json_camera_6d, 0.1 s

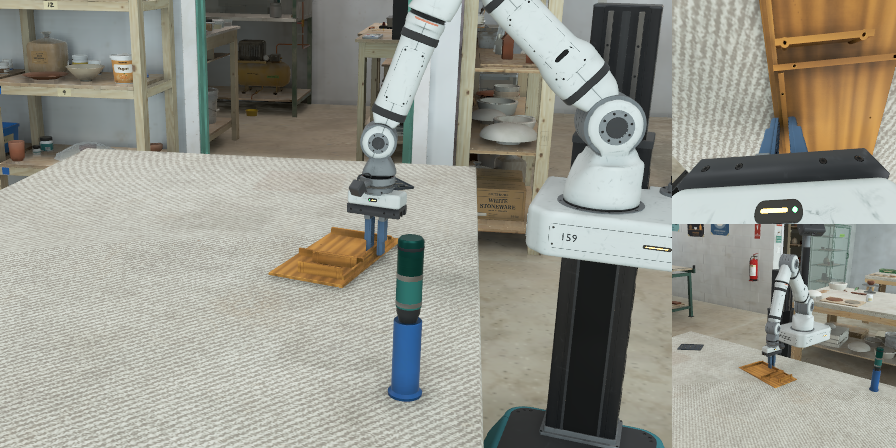R 80 49 1719, -2 96 29, -91 -14 39, 12. Base. Camera 1335, 1 -95 -30
{"arm": {"position": [0.080, 0.049, 1.719], "rotation": [-0.415, 0.254, -0.873, -0.909, -0.137, 0.393], "gripper": 0.012}, "base": [0.000, 0.000, 0.000]}

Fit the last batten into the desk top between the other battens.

{"arm": {"position": [0.081, 0.049, 1.719], "rotation": [-0.417, 0.255, -0.872, -0.909, -0.135, 0.395], "gripper": 0.019}, "base": [0.000, 0.000, 0.000]}
